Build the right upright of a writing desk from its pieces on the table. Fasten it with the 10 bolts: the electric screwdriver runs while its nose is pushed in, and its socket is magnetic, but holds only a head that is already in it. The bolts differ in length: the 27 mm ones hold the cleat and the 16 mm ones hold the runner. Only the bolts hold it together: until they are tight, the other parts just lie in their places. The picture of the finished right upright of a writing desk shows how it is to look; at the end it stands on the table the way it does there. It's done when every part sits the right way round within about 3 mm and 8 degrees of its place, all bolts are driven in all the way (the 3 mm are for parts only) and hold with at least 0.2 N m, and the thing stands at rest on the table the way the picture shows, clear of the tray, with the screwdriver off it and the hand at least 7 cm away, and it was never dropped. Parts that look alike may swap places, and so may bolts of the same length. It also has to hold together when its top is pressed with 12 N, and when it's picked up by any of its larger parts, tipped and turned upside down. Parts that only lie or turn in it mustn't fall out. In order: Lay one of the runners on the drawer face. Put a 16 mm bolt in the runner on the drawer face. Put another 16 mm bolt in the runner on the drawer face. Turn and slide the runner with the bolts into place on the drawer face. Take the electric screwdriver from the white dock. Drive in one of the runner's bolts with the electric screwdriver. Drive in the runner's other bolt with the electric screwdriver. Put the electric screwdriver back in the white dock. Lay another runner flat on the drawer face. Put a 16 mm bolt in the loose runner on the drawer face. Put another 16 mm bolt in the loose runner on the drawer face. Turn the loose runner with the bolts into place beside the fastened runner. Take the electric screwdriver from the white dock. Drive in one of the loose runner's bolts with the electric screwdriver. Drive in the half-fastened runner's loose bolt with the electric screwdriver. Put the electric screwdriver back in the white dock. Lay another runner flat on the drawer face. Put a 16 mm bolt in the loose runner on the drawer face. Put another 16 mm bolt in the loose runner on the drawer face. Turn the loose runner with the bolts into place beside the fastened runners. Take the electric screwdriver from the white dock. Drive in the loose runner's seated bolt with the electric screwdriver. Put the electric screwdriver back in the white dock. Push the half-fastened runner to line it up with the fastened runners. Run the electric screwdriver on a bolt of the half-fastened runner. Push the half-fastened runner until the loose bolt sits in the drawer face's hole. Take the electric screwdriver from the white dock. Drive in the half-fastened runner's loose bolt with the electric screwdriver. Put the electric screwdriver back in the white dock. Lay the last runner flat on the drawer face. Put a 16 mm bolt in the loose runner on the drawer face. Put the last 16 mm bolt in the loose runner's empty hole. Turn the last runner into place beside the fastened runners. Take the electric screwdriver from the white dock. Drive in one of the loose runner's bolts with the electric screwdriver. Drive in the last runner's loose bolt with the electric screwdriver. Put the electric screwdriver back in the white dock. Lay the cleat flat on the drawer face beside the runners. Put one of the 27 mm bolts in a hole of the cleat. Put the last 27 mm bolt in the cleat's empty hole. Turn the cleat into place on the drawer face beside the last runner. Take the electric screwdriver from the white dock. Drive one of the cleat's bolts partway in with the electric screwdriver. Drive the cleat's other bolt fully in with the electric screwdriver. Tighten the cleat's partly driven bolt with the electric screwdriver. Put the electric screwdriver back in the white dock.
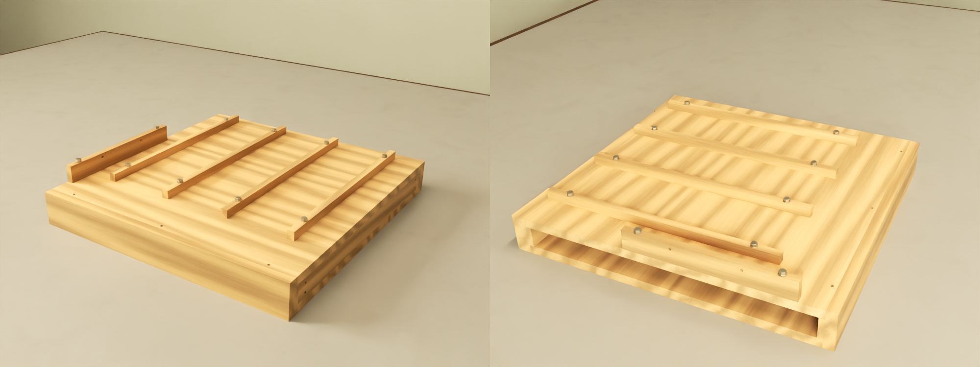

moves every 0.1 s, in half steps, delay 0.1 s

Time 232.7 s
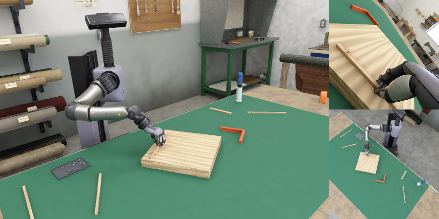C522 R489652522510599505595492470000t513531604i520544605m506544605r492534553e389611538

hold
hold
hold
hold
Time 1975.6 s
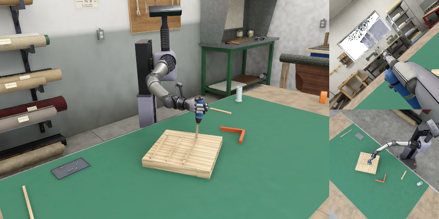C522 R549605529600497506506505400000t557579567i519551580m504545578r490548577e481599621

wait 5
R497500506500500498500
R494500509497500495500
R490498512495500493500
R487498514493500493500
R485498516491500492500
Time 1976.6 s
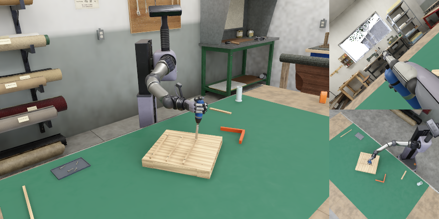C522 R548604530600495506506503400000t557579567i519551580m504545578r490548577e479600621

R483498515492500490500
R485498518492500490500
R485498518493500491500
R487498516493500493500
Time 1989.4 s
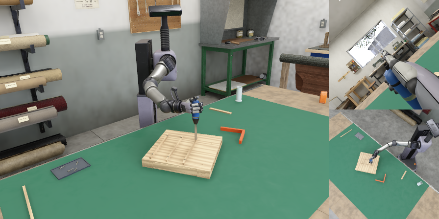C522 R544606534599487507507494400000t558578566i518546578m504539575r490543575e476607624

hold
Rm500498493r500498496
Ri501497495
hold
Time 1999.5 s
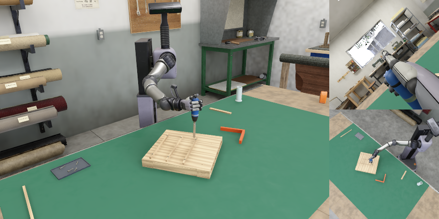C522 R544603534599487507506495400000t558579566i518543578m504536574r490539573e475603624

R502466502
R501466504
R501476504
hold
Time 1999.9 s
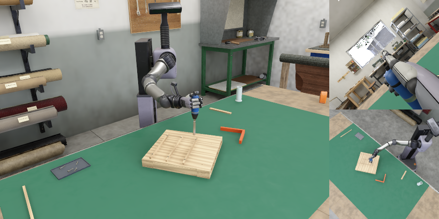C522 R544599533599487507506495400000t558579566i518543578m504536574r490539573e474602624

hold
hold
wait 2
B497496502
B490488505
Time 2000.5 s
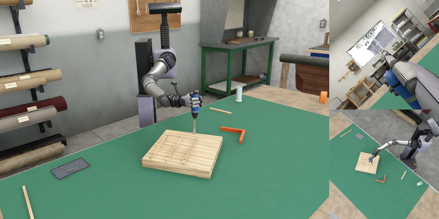C522 R544598533599487507506495400000t558579566i518543578m504536574r490539573e474601624

B480478510
B472468514
B465461517
B461456519
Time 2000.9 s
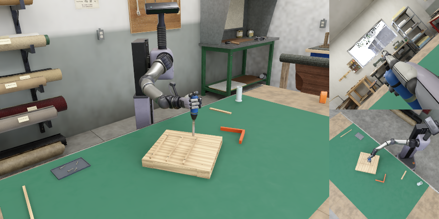C522 R541598527599487509509495400000t558579566i518543578m504536574r490539573e469601616

B460454520
B461455519
B464459518
B470465516
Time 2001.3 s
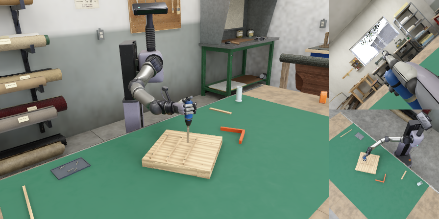C522 R533598512598487515515496401000t558579566i518543578m504536574r490539573e457601597

B477473512
B485483507
B493493503
B493494503
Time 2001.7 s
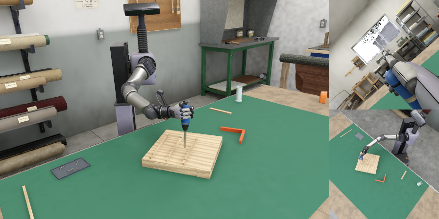C522 R530599503597487519518496402000t558579566i518543578m504536574r490539573e450601585

B485487507
B474477512
B465469516
B459463519
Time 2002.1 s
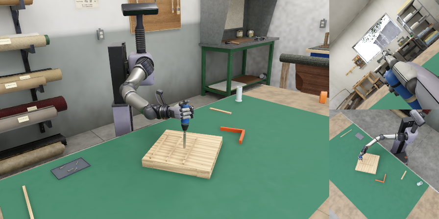C522 R528598500597488521520495402000t558579566i518543578m504536574r490539573e446601579

B455460521
B454460521
B457461520
B462465518
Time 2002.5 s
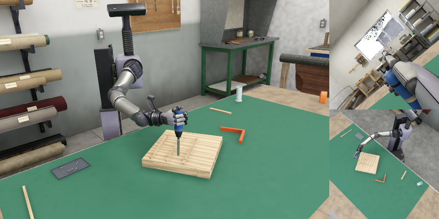C522 R521598487596487527526496404000t558579566i518543578m504536574r490539573e434601562

B468472515
B477480511
B488489506
hold
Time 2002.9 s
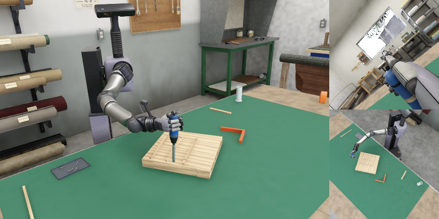C522 R516598477594487531531496405000t558579566i518543578m504536574r490539573e426601548

hold
hold
hold
hold
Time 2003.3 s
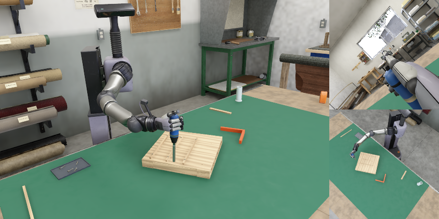C522 R516598477594488531531495405000t558579566i518543578m504536574r490539573e426601547

hold
hold
hold
hold
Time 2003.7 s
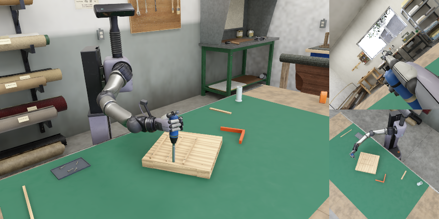C522 R516598477594487531531495405000t558579566i518543578m504536574r490539573e426601547

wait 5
R502496505
R510496518500492500500
R519494535498484499500
R532494561498474499500
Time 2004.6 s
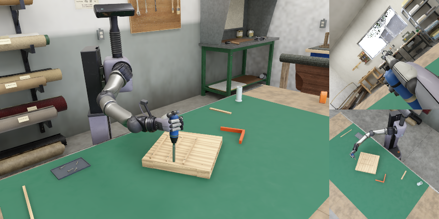C522 R517598478594487533533495406000t558579566i518543578m504536574r490539573e426601547

R541492580497466497500
R542496581497464497500
R537498569497468497500
R526508549498476499500
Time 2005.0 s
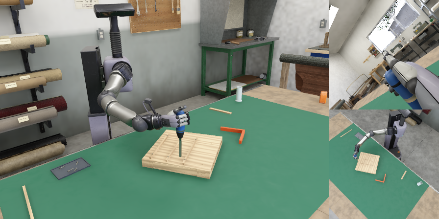C522 R522598489586486548548494412000t558579566i518543578m504536574r490539573e427601547

R515512529
R506512516
hold
hold
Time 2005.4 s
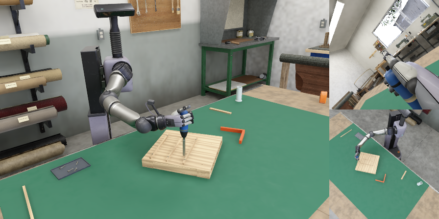C522 R525600494582485555555493417000t558579566i518543578m504536574r490539573e429602547

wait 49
R501498503
R501504503500500500500
R502512501499500497500
R502516501
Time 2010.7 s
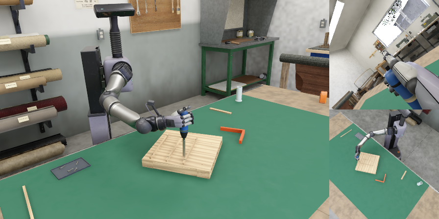C522 R525600494582485555555493417000t558579566i518543578m504536574r490539573e429602547

R501518503
R501512503500500500500
hold
hold
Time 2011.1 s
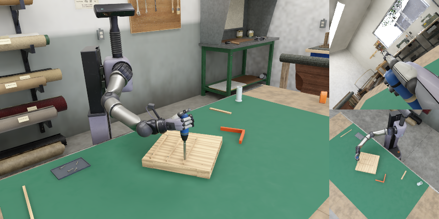C522 R525603494582484555555493417000t558579566i518543578m504536574r490539573e431603547

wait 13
R498498504
hold
R498498505
R498496505
hold
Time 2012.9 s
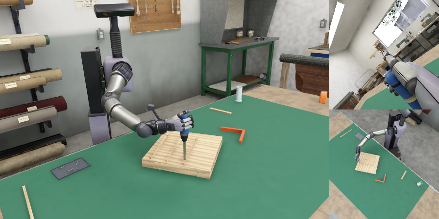C522 R525604494582484555555493417000t558579566i518543578m504536574r490539573e431604547

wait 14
R501498503
hold
hold
hold
R499496502
hold
hold
hold
hold
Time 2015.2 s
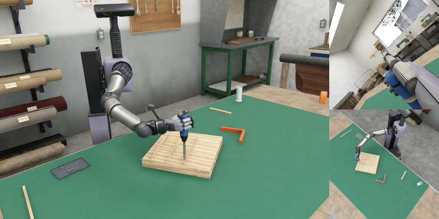C522 R525604494582484555555493417000t558579566i518543578m504536574r490539573e431604547

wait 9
R500500504
R500504504
hold
hold
hold
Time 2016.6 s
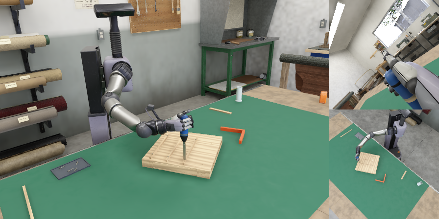C522 R525604494582484555555492417000t558579566i518543578m504536574r490539573e431604547

hold
hold
hold
hold
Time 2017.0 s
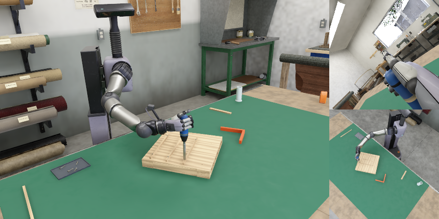C522 R525604494582484555555492417000t558579566i518543578m504536574r490539573e431604547

hold
hold
R502504501
hold
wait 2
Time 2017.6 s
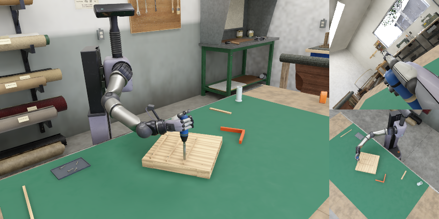C522 R525604494582484555555492417000t558579566i518543578m504536574r490539573e431604547

hold
R499502502
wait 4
R501504503
R501506503
hold
hold
R500504500
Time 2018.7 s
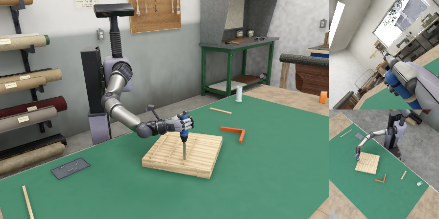C522 R525605494582485555555492417000t558579566i518543578m504536574r490539573e431604547

hold
hold
hold
hold
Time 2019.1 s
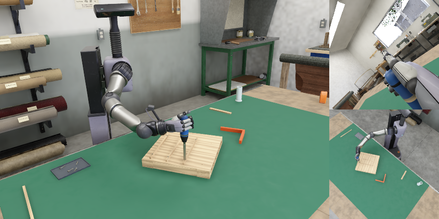C522 R525605494582484555555492417000t558579566i518543578m504536574r490539574e432604547

hold
hold
R499504502
hold
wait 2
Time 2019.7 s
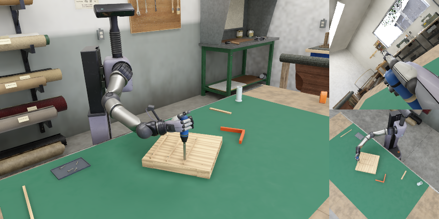C522 R525605494582484555555492417000t558579566i518543578m504536574r490539574e432604547

hold
hold
hold
hold
hold
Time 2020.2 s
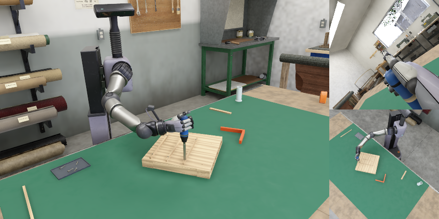C522 R525605494582484555555492417000t558579566i518543578m504536574r490539574e432604547

hold
hold
R499506502
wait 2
R500504500
hold
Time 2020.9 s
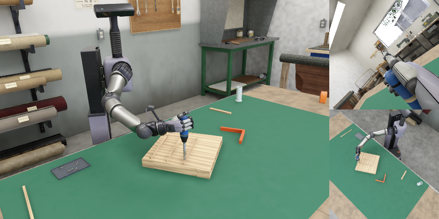C522 R525605494581484556556492417000t558579566i518542578m504535574r490538573e432604547

Rm500500494
hold
hold
hold
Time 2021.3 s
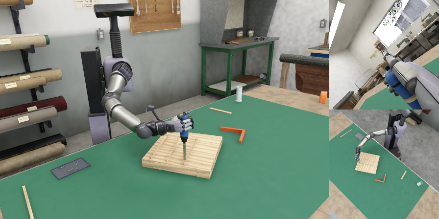C522 R525605494582484556555492417000t558579566i518542578m504536574r490539574e432604547

R499498502
R499488502e502488501
R499482502
R499484502
